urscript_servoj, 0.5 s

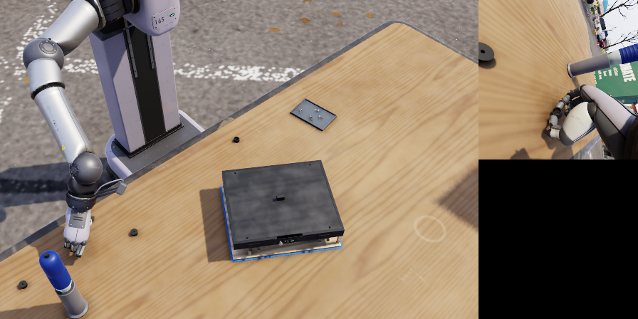R joints 107 63 44 62 -106 -50 48, 522 -558 768, -22 -17 -96, 75 -66 -5, 6, tips 14 25 91, 15 50 92, 6 37 57, -8 35 51. Torso joints 656. Base. Camera 1203 -682 1788, -47 43 -77, 66 75 1
servoj([1.8615, 1.1077, 0.7673, 1.0756, -1.8582, -0.8709, 0.8324])
rq_move(236)
set_thumb([0.014, 0.025, 0.091])
set_index([0.015, 0.050, 0.092])
set_middle([0.006, 0.037, 0.057])
set_ring([-0.008, 0.035, 0.051])
set_torso([0.656])
set_base([0.000, 0.000, 0.0000])

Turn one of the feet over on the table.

servoj([1.8008, 1.2888, 0.9047, 1.0621, -1.4493, -0.6121, 0.5685])
rq_move(248)
set_thumb([0.014, 0.027, 0.089])
set_index([0.015, 0.048, 0.091])
set_middle([0.006, 0.037, 0.058])
